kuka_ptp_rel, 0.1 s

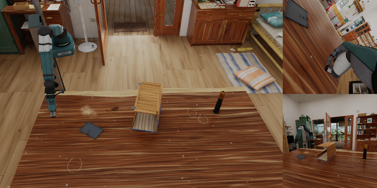R joints 106 57 91 -11 -14, -115 -639 68, -18 -9 -98, -7 -99 10, 0, tips 17 38 106, 19 51 108, 6 44 72. Torso joints 666. Base. Camera 106 -1828 1282, 26 68 -69, 94 -35 1

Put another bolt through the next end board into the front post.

SET_base({forward 17.2, left 0.0, turn_left 0.03})
